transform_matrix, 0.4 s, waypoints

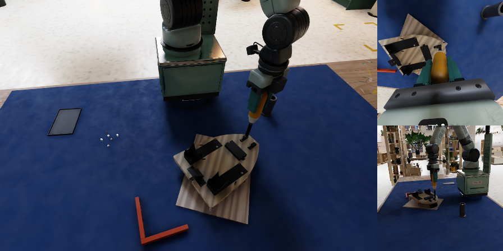R 342 151 226, 1 1 -100, -39 92 1, 35. Camera 740 -129 633, -65 12 -75, 16 99 2
matrix: -0.921 -0.389 0.006 0.342 -0.389 0.921 0.009 0.151 -0.010 0.006 -1.000 0.226; gripper: 0.035

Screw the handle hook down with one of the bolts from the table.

matrix: -0.921 -0.389 0.007 0.342 -0.389 0.921 0.009 0.151 -0.009 0.006 -1.000 0.223; gripper: 0.000
